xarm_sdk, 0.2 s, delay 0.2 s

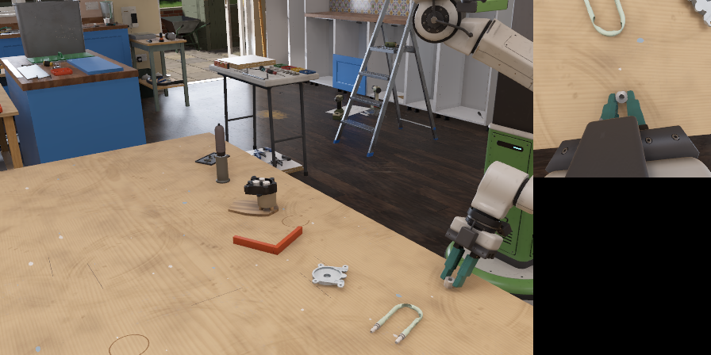R 565 313 25, 42 -10 -90, 16 -97 18, 20. Base. Camera 1374 985 645, -45 -82 -36, -87 49 -4
arm.set_servo_cartesian([564.7, 313.5, 25.3, 168.9, -23.0, 13.8])
arm.set_gripper_position(177)
base.move(0.0, 0.0, 0.0)

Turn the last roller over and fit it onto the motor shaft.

arm.set_servo_cartesian([565.4, 305.4, 28.1, 155.9, -13.5, 27.8])
arm.set_gripper_position(0)
